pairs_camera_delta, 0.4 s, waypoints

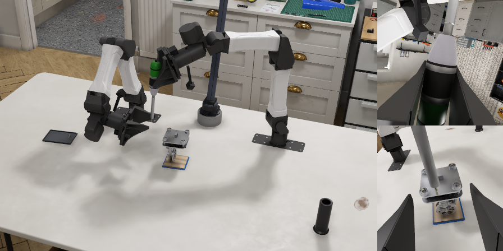R -139 -15 1880, 95 31 -6, -22 51 -83, 75. L -115 -142 1799, -90 44 -8, 33 54 -77, 36. Camera 1150, 2 -85 -53

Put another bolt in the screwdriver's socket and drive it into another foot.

L: position x=+11 y=+19 z=-13 rotation rx=+0.2 ry=+2.4 rz=-4.2 grip=-10
